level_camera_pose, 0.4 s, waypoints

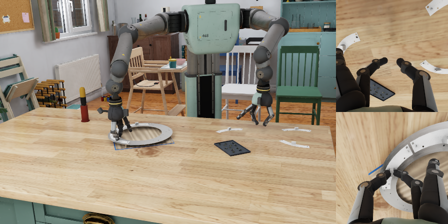R -249 584 1610, 0 100 0, 30 0 95, 3, tips 0 -11 145, 23 87 142, 0 10 146, -23 89 140. L 412 558 1662, -3 100 4, 85 4 -52, 20, tips 0 20 145, 23 -102 129, 0 -18 147, -23 -102 129. Base. Camera 622, -1 28 96, 100 4 0
R438646652500600500530500595003t500500500i500500500m500500500r500500500 L603639665497600504585504448020t500500500i500500500m500500500r500500500 B500500500

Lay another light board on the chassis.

R437646653500600500530500595000t500508497i500502499m500488495r500501500 L603639665498600504585504448020i500501501
